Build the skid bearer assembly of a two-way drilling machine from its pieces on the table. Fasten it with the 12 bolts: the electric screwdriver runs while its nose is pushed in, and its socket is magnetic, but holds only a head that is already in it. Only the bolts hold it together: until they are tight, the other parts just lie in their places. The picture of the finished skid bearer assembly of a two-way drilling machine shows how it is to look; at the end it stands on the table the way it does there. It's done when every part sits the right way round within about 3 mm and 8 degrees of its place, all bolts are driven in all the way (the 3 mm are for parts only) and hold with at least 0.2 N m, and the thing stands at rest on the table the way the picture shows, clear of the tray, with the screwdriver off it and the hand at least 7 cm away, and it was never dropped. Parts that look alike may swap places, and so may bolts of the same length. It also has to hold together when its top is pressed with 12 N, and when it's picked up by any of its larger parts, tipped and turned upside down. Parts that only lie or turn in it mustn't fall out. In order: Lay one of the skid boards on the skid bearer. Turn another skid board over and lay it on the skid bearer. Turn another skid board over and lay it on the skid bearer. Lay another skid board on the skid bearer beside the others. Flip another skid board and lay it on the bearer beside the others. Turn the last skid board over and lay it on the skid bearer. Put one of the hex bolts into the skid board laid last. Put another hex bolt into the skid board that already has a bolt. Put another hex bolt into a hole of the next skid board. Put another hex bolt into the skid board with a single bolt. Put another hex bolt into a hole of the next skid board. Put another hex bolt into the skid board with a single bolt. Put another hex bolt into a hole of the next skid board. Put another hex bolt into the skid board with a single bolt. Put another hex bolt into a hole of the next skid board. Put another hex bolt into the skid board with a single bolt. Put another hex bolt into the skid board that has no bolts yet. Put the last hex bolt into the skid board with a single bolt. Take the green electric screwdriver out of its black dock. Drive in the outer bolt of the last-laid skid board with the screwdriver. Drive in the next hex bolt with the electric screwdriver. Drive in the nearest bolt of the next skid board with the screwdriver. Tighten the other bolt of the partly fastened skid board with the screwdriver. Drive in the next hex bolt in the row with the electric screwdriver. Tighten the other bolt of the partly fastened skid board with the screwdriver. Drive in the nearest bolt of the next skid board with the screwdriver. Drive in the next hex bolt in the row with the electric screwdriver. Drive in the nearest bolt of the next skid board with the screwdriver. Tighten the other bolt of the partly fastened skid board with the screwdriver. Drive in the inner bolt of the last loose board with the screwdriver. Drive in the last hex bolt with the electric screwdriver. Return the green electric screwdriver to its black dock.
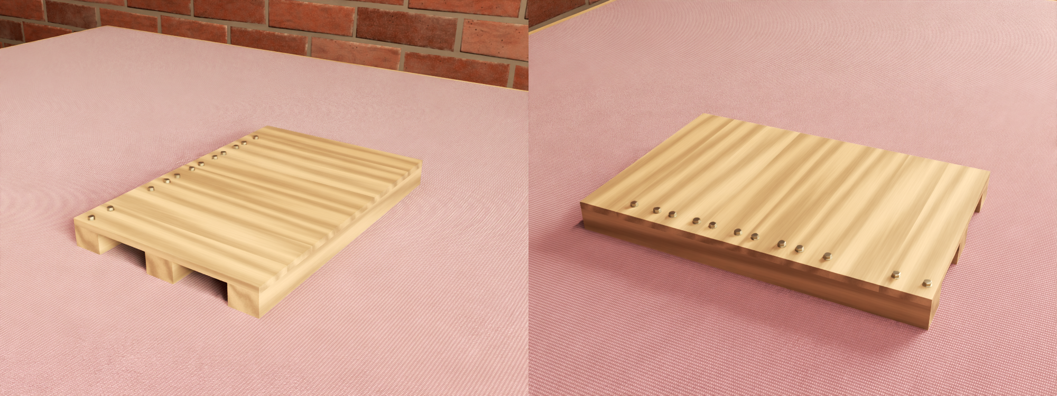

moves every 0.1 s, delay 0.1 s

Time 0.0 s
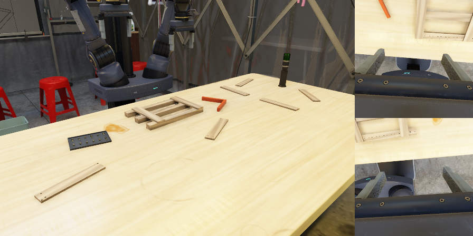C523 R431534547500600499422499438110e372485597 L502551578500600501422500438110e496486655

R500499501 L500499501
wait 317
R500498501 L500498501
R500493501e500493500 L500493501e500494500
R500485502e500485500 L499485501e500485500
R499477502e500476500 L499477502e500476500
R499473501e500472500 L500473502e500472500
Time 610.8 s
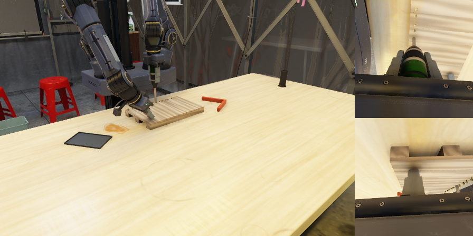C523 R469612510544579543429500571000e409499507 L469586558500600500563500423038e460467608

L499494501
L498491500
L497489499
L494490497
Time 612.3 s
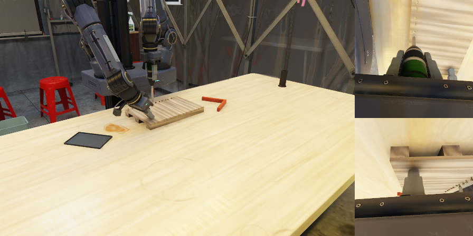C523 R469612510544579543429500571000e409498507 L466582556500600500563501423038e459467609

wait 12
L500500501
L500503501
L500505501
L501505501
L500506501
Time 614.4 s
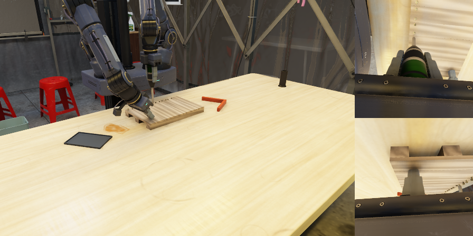C523 R469612510544579543429500571000e409499507 L466584556500600501563501423038e458468607

L500504502
hold
L500504502
hold
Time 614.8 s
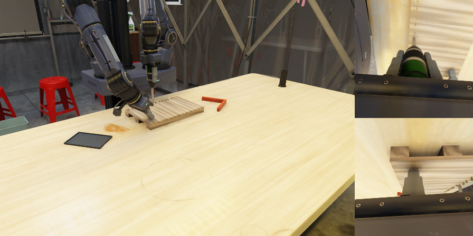C523 R469612510544579543429500571000e409499507 L466585556500600501563500423038e458468607

L500505501
hold
hold
L500504502
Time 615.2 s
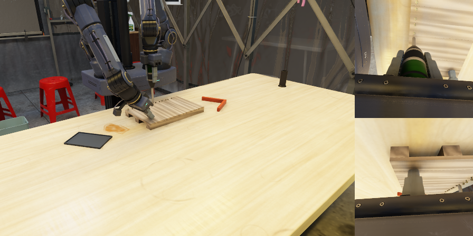C523 R469612510544579543429500571000e409499507 L466585556500600501563501423038e458468607

hold
hold
L500505501
hold
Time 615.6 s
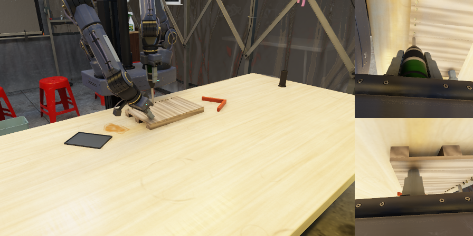C523 R469612510544579543429500571000e409499507 L466585556500600501563500423038e458468607

hold
L500504502
hold
hold
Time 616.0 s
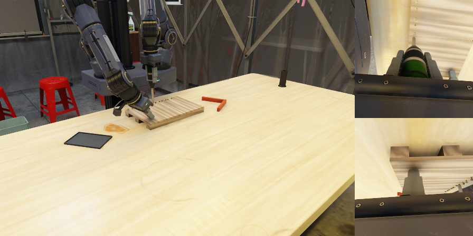C523 R469612510544579543429500571000e409499507 L466585556500600501563501423038e458468607

L500504501
L500505501
hold
hold
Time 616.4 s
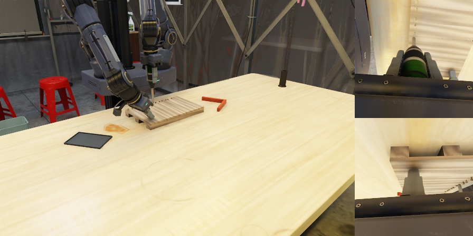C523 R469612510544579543429500571000e409499507 L466585556500600501563501423038e458468607

hold
hold
hold
hold
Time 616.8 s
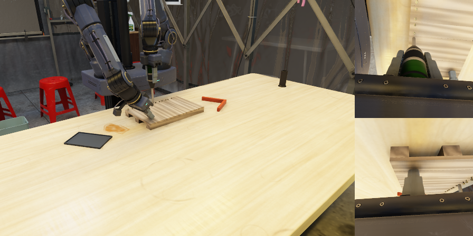C523 R469612510544579543429500571000e409499507 L466585556500600501563501423038e458468607

hold
L500504502
L500505502
hold
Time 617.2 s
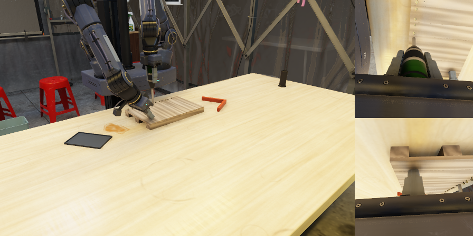C523 R469612510544579543429500571000e409499507 L466586556500600501563501423038e458468607

hold
hold
hold
hold
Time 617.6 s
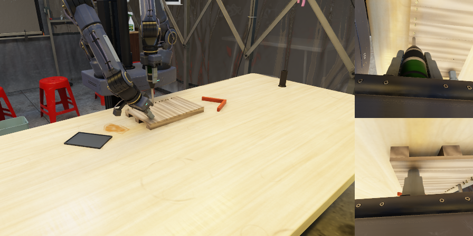C523 R469612510544579543429500571000e409499507 L466586556500600501563500423038e458468607

hold
L500505501
hold
hold
